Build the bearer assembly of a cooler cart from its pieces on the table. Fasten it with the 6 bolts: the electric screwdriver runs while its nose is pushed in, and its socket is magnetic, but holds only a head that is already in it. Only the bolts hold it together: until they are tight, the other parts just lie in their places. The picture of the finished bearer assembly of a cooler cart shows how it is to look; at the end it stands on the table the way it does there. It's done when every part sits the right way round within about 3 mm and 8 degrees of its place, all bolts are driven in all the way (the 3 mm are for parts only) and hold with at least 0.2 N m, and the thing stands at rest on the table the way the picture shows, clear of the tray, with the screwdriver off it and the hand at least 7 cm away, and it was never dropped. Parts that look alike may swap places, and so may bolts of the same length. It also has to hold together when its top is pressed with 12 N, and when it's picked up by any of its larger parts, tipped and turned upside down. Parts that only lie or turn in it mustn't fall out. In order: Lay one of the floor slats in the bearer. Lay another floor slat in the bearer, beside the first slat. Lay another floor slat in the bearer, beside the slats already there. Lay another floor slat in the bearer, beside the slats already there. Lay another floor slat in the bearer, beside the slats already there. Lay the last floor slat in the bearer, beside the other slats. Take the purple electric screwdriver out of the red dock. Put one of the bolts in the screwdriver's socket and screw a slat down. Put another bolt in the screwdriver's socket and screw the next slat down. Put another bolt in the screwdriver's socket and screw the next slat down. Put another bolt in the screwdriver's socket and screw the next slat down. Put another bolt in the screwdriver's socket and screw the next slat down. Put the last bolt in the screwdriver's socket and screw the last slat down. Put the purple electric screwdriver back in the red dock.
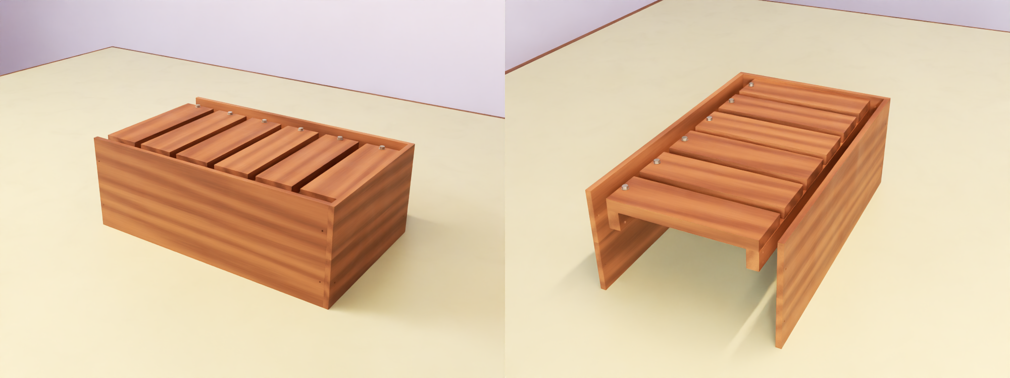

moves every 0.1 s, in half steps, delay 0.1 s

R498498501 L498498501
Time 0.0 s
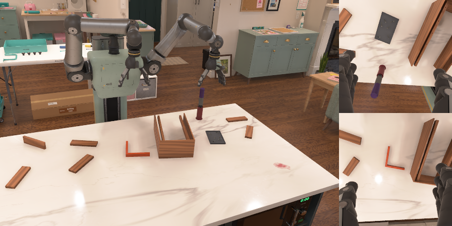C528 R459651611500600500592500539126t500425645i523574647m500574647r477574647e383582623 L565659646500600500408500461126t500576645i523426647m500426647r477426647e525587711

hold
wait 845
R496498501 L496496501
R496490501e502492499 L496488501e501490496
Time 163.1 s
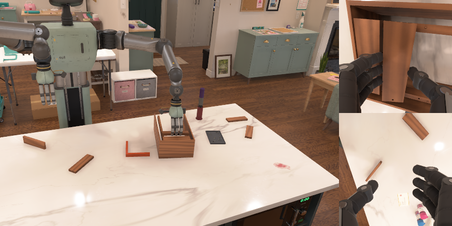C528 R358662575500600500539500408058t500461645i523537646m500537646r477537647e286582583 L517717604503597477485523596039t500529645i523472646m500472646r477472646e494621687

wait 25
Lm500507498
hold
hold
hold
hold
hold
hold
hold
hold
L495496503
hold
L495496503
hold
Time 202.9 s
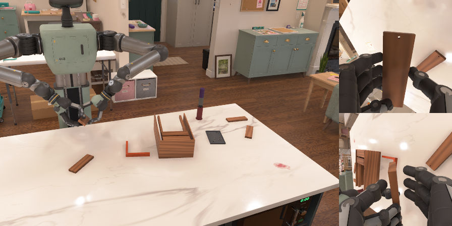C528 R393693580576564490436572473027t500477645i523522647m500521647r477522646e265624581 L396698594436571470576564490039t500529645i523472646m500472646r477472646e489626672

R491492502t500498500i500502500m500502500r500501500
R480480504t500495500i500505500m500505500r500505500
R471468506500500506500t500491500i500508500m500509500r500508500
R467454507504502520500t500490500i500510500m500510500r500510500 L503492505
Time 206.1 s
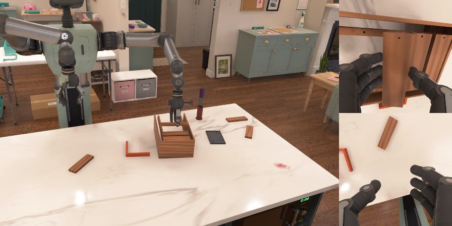C528 R384667581500600500401500486050t500466645i523533647m500533647r477533647e311578586 L518711618503597476515476404039t500529645i523472646m500473646r477472646e496614703

L498500501
hold
hold
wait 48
L496500501
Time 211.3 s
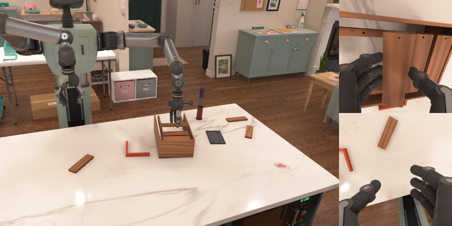C528 R384667581500600500401500486050t500466645i523533647m500533647r477533647e312578586 L518712618503597476515475404039t500529645i523472646m500473646r477472646e496615702

L496504501
L498510501
L498514501498502499500
L496514499
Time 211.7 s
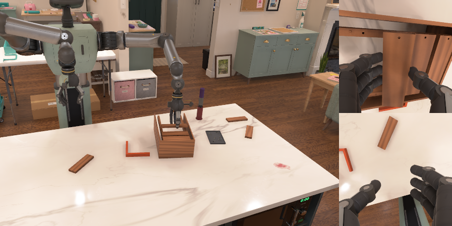C528 R384667581500600500401500486050t500466645i523533647m500533647r477533647e311578586 L518715618503597475515475404039t500529645i523472646m500473646r477472646e496615702

L496512499
L496508501
L497504503
L498500501
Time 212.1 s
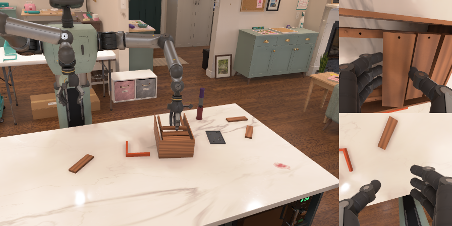C528 R384667581500600500401500486050t500466645i523533647m500533647r477533647e311578586 L518717617503597475514475404039t500529645i523472646m500473646r477472646e496616701

L498498501
hold
hold
hold
hold
hold
hold
hold
hold
hold
hold
hold
hold
hold
hold
Lm500507498
hold
hold
hold
Lm500506499
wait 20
L497496503
hold
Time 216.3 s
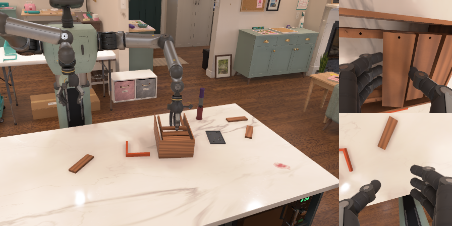C528 R384667581500600500401500486050t500466645i523533647m500533647r477533647e312578586 L518717617503597475514475404039t500529645i523473646m500473646r477473646e496616701

hold
hold
hold
hold
hold
hold
hold
hold
L498496501
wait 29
Lt500493498i500503499m500505499r500504499
Lt500498500i500501500m500501500r500501500
Lt500501500i500499500m500499500r500499500
hold
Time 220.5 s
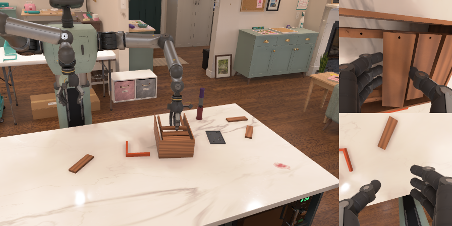C528 R384667581500600500401500486050t500466645i523533647m500533647r477533647e312578586 L518717618503597475514475404040t500530645i523472646m500472647r477472646e496616702

Lt500501500i500499500m500499500r500499500
Li500499500m500499500r500499500
Lt500503500i500496500m500497500r500497500
L498496501501500498500t500505500i500495500m500495500r500496500
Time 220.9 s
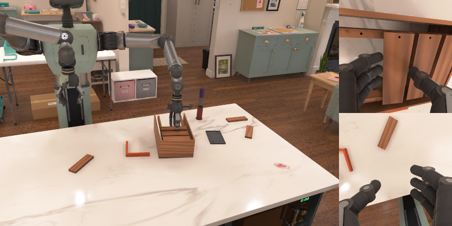C528 R384667581500600500401500486050t500466645i523533647m500533647r477533647e312578586 L518717618503597475514475404043t500531645i523471647m500471647r477471647e496616702

Lt500504500r500496500
L496498501
hold
hold
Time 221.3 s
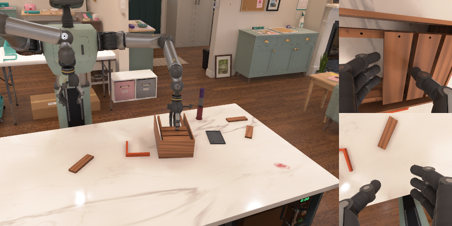C528 R384667581500600500401500486050t500466645i523533647m500533647r477533647e312578586 L518717618503597475514475404051t500535645i523466646m500466647r477467646e496616702

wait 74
Rt500499500
R499506498500502500500t500496500i500504500m500504500r500504500e508498500 L498494501
R500516494500506500500t500494500i500506500m500506500r500506500 L498488501
R502534486500510500500e519504499 L498476501
R508554480500514500500t500496500 L498464499
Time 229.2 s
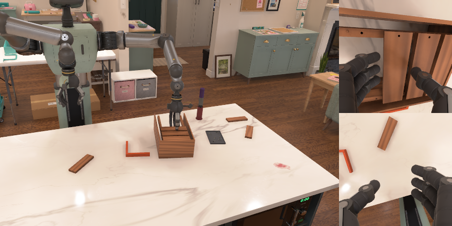C528 R384669580500600500401500488055t500463645i523536647m500536647r477536647e312578585 L518716618503597475514475404051t500535645i523466646m500466647r477467646e496616702

R512568474500520500500 L498444499
R513582471500522500500 L500428500
R514588467500522500500 L498422501
R514590467500524500500 L495426503
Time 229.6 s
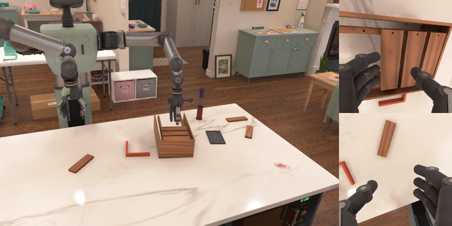C528 R387684574499600500400499501061t500460645i523539647m500539647r477538647e318585583 L518705617503597475514474404051t500535645i523466646m500466647r477467646e496613704

R514586469498524499500 L495444503
R514584473498522499500 L498462501
R512584474500522500500 L498478501
R514586475500522500500
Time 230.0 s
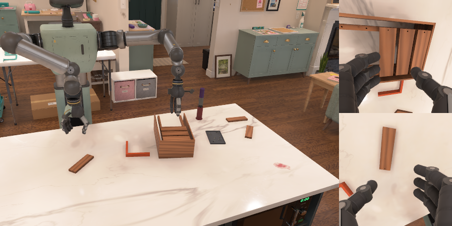C528 R391704567499600501402498519061t500460645i523539647m500539647r477539647e326599580 L518693618504597475514475404051t500535645i523466646m500466647r477467646e496610706

R512584474498522499500
R511584476498520499500
R508574480498516499500 L498496501
R504562487498512499500
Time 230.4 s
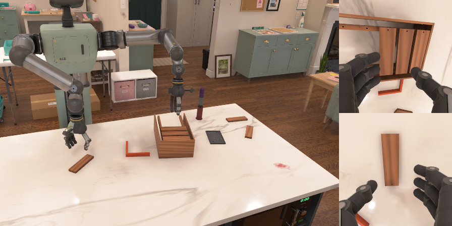C528 R394723561498600501406498535061t500460645i523539647m500539647r477539647e333614579 L518692618503597475514475404051t500535645i523466646m500466647r477467646e496610706

R502546494
R498528499
R498512501
hold
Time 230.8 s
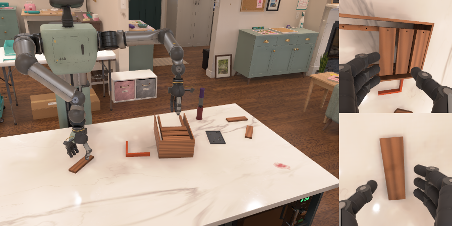C528 R395733559498600501408498540061t500460645i523539647m500539647r477539647e336622581 L518692618503597475514475404051t500535645i523466646m500466647r477467646e496609706

hold
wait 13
R498500501t500502500i500498500m500498500r500498500
R498506501i500499500m500499500r500499500
R498514501t500506500i500497500m500497500r500497500
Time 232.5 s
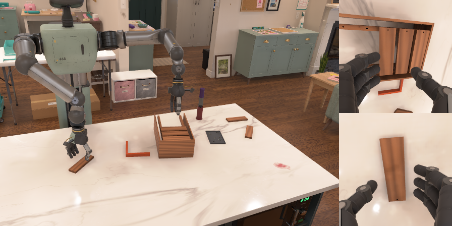C528 R395734559498600501408498540061t500460645i523539647m500538647r477538647e336622581 L518692618503597475514475404051t500535645i523466646m500466647r477467646e496609706

R498526499t500510498i500495499m500495499r500495499
R500534500t500512498i500493499m500493499r500493499
R499534502501502498500t500498500i500500499m500500501r500500501
R499526502i500502500m500502501r500502501
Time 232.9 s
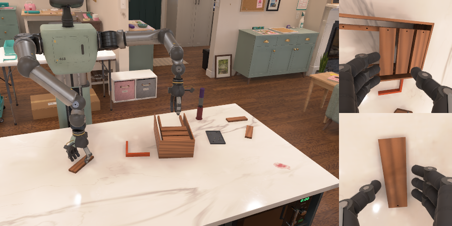C528 R396740559498600501408498540048t500468644i523534646m500534646r477534646e338626582 L518692618503597475514475404051t500535645i523466646m500466647r477467646e496609706

R498514501500500500500
R498506501
Rr500501500
hold
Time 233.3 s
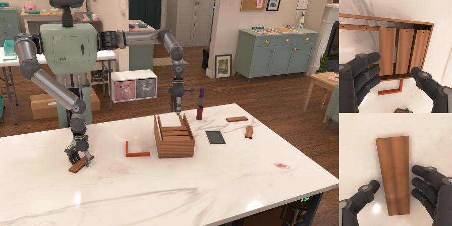C528 R396744559498600501408498540054t500463645i523535646m500535647r477535647e339629582 L518692618503597475514475404051t500535645i523466646m500466647r477467646e496609706

Rt500501501i500499501m500498500r500498500
Rt500505501i500495501m500494500r500494500
Rt500509500i500492500m500491500r500491500
Rt500511500i500489500m500489500r500489500
R495500503t500506500i500494500m500494500r500494500
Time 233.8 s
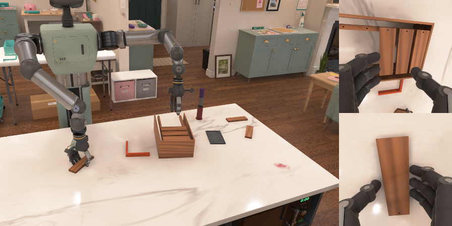C528 R396744559499600501408498540044t500468645i523530647m500529647r477529647e339629582 L518692618503597475514475404051t500535645i523466646m500466647r477467646e496609706

Rt500501500i500494500m500499500r500499500
Rt500505498i500499499m500498499r500498499
Rt500510498i500497499m500496499r500496499
Rt500514496i500496498m500494498r500494498
Rt500513497i500495499
hold
Ri500494499m500493499
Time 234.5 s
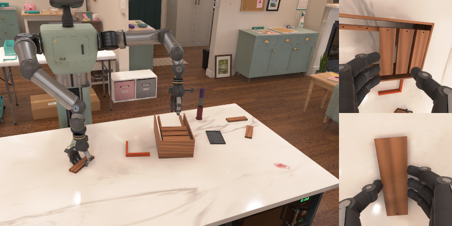C528 R396744559499600501408498540039t500470645i523527647m500527647r477526647e339629582 L518692618503597475514475404051t500535645i523466646m500466647r477467646e496609706

Rr500494499
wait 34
Rm500493498
hold
hold
hold
hold
hold
hold
R498496501
R497488503
R500476500498504499500
R502462494498512499500
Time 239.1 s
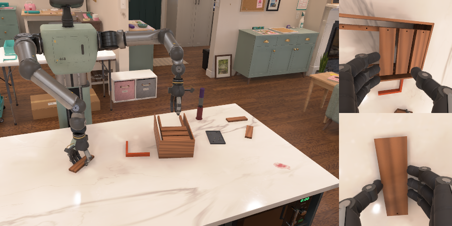C528 R396742559499600501409498540039t500470645i523527647m500526647r477526647e339629582 L518692618503597475514475404051t500535645i523466646m500466647r477467646e496609706

R505448485496524499500
R507436469492536498500
R511430455489550495500
R514430448487560494500
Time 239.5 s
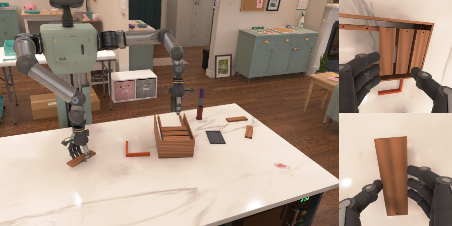C528 R398731554500600496420502559039t500470645i523527647m500526647r477526647e337623581 L518692618503597475514475404051t500535645i523466646m500466647r477467646e496609706

R515428444488564492500
R515426444486566490500
R514430448488560490500
R512436453488554490500
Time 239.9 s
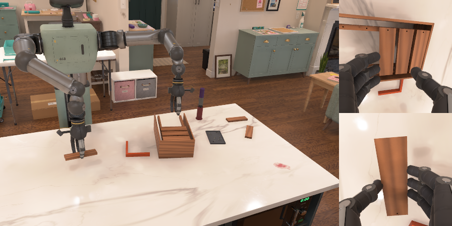C528 R402715541502599486457513589039t500470645i523527647m500526647r477526647e337618581 L518692618503597475514475404051t500535645i523466646m500466647r477467646e496609706

R508450465492540491500
R503466476493528494500
R502482488497516497500
hold
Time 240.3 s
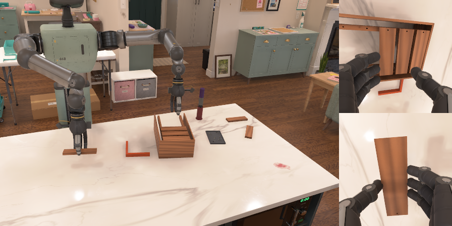C528 R404706533503598480485520597039t500470645i523527647m500526647r477526647e339615582 L518692618503597475514475404051t500535645i523466646m500466647r477467646e496609706

hold
hold
hold
B500501500
B498505500
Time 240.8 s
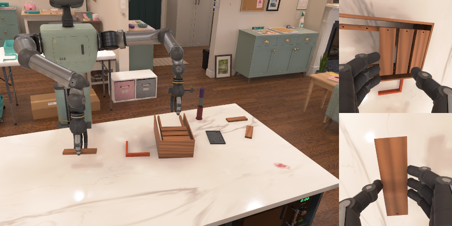C528 R404706533503598480485520597039t500470645i523527647m500526647r477526647e340615582 L518692618503597475514475404051t500535645i523466646m500466647r477467646e496609706

B496511500
B494518500
B491525500
B489532500
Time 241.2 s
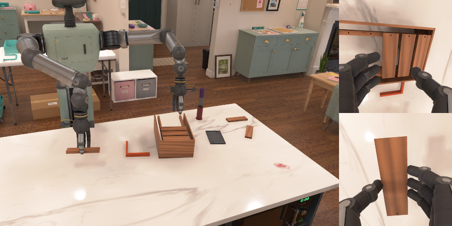C528 R408706537503598480485520597039t500470645i523527647m500526647r477526647e343615585 L522692621504597475514475404051t500535645i523466646m500466647r477467646e499610709

B488536500
B486541500
B484545499
B482551499
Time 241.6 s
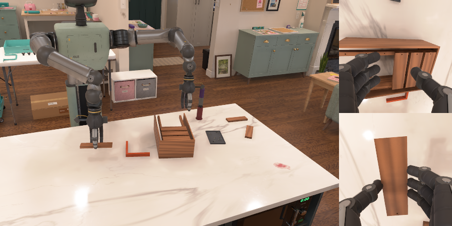C528 R422706549503598480485520597039t500470645i523527647m500526647r477526647e355615596 L535692633503597475514475404051t500535645i523466646m500466647r477467646e511610720

B482554500
B480559500
B479561500
B478561500
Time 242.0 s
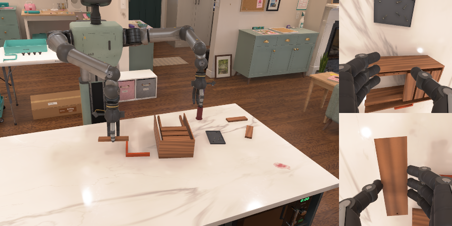C528 R440706566502598480485520597039t500470645i523527647m500526647r477526647e374615613 L554692650503597475514475404051t500535645i523466646m500466647r477467646e530609737

B478563500
B478564499
B478563499
B478564500
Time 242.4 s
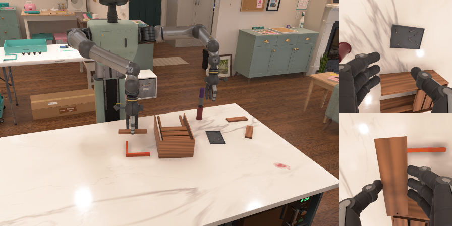C528 R462706586502598480485520597039t500470645i523527647m500526647r477526647e395615633 L576692670503597475514475404051t500535645i523466646m500466647r477467646e551609756

B478563500
B479560500
B480559500
B482554499
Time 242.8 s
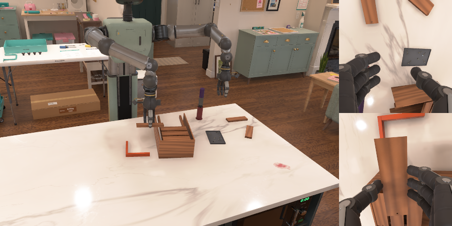C528 R483706605502598480485520597039t500470645i523527647m500526647r477526647e416615652 L597692689503597475514475404051t500535645i523466646m500466647r477467646e573609775

R494498500501500498500 B482551499
B484546500
B486542500
B488536500
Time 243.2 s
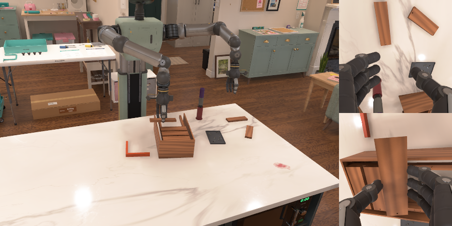C528 R500706620503598480486520597039t500470645i523527647m500526647r477526647e433615667 L614692704503597475514475404051t500535645i523466646m500466647r477467646e591609791

B489531500
B491526500
B493518500
B496512500
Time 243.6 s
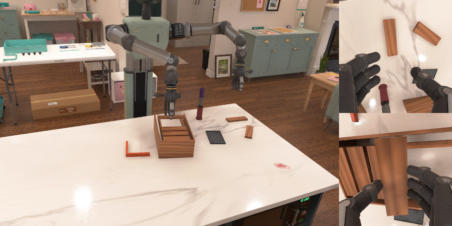C528 R510705629503598480486520597039t500470645i523527647m500526647r477526647e444615677 L625692713503597475514475404051t500535645i523466646m500466647r477467646e602609800

B498506500
hold
hold
hold
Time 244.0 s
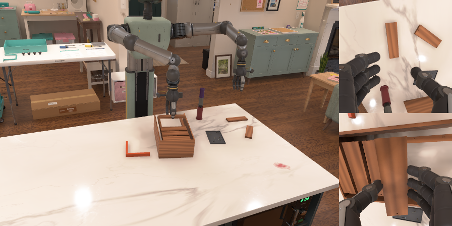C528 R512706631503598480486520597039t500470645i523527647m500526647r477526647e447615680 L626692714503597475514475404051t500535645i523466646m500466647r477467646e604609803

hold
hold
hold
hold
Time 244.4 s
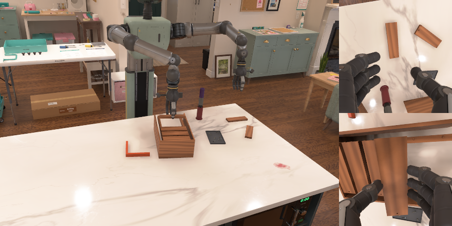C528 R512706631503598480485520597039t500470645i523527647m500526647r477526647e447615680 L626692714503597475514475404051t500535645i523466646m500466647r477467646e604609803

hold
hold
hold
hold
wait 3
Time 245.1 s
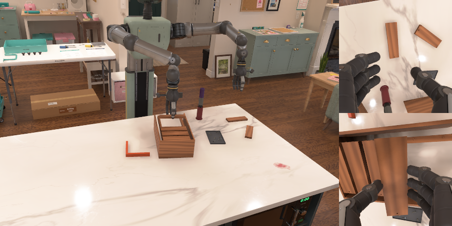C528 R512706631503598480486520597039t500470645i523527647m500526647r477526647e447615680 L626692714503597475514475404051t500535645i523466646m500466647r477467646e604609803

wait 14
Ri500494498
hold
hold
hold
R498500501
R499506502
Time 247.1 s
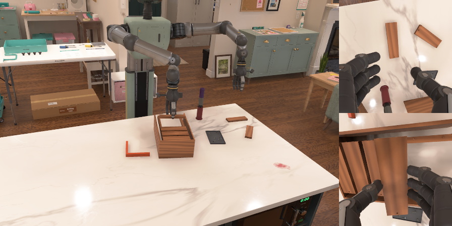C528 R512706631503598480486520597039t500470645i523527646m500526647r477526647e447615680 L626692714503597475514475404051t500535645i523466646m500466647r477467646e604609803

R501516502
R500522500498500499500
R498522499
R498518501
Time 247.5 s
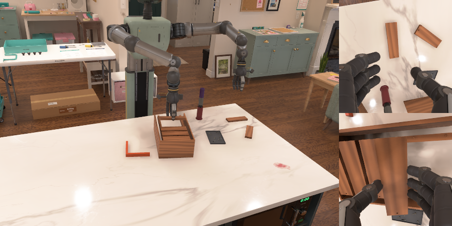C528 R512709631503598480485520597039t500470645i523527646m500526647r477526647e448617680 L626692714503597475514475404051t500535645i523466646m500466647r477467646e604609803

R497512503
hold
hold
hold
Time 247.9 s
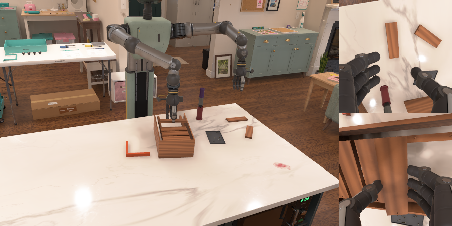C528 R512712631503598480486521597039t500470645i523527646m500526647r477526647e449619680 L626692714503597475514475404051t500535645i523466646m500466647r477467646e604609803

hold
hold
hold
hold
Ri500495499
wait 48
R495502503
R495508503
R496514501
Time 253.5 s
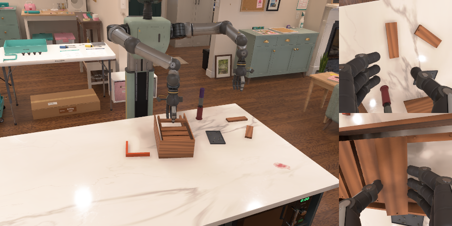C528 R512713631503598480486521597039t500470645i523527646m500526647r477526647e449619680 L626692714503597475514475404051t500535645i523466646m500466647r477467646e604609803

R498514501499498498500
R497516503
R495512503
R498508501
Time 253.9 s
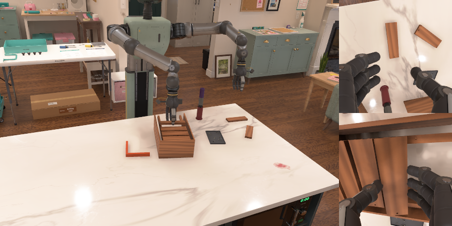C528 R512716631504598479485521597039t500470645i523527646m500526647r477526647e448621680 L626692714503597475514475404051t500535645i523466646m500466647r477467646e604609803

hold
hold
hold
hold
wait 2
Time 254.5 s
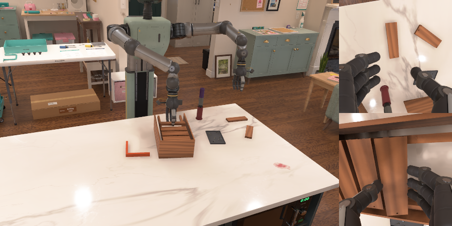C528 R512717630504598479485521597039t500470645i523527646m500526647r477526647e448622680 L626692714503597475514475404051t500535645i523466646m500466647r477467646e604609803

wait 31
Rr500493498
hold
hold
Rt500511498i500496500m500494499r500494499
Rt500505499i500498500m500497499r500498499
Rt500499500i500500499m500501500r500501500
Ri500500499
